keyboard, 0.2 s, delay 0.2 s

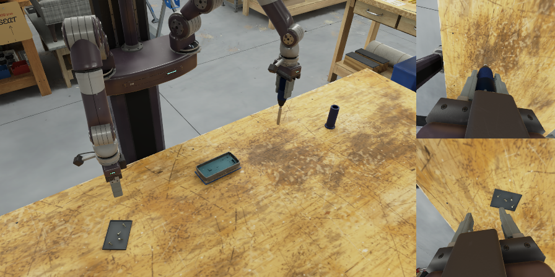R -306 851 766, -1 100 1, 37 1 -93, 60. L 282 718 1119, 0 100 -1, 53 -1 -85, 37. Base. Camera 1767, 0 65 76, 100 0 0

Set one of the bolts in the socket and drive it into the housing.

R> d7 f21 s24 e7 L> x10
